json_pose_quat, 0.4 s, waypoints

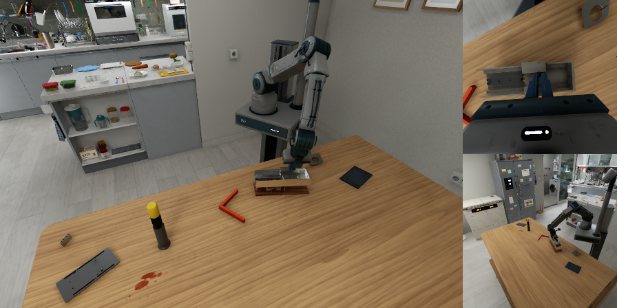R 372 318 127, -32 -23 -92, -60 80 1, 6. Base. Camera 1205 577 811, -66 -47 -59, -57 82 -2
{"arm": {"position": [0.372, 0.318, 0.127], "rotation": [0.194, 0.309, -0.929, 0.061], "gripper": 0.006}, "base": [0.000, 0.000, 0.000]}

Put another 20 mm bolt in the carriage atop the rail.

{"arm": {"position": [0.372, 0.318, 0.123], "rotation": [0.192, 0.309, -0.930, 0.060], "gripper": 0.000}}
